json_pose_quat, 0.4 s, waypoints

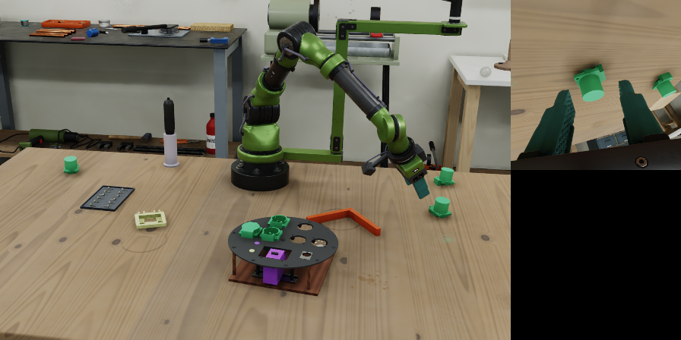R 209 422 858, -46 37 -80, -84 -48 26, 47. Camera 1726 242 1466, -92 -14 -36, -15 99 1
{"arm": {"position": [0.209, 0.422, 0.858], "rotation": [0.034, -0.801, 0.511, 0.311], "gripper": 0.047}}

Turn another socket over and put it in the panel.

{"arm": {"position": [0.166, 0.492, 0.829], "rotation": [0.136, -0.798, 0.467, 0.356]}}
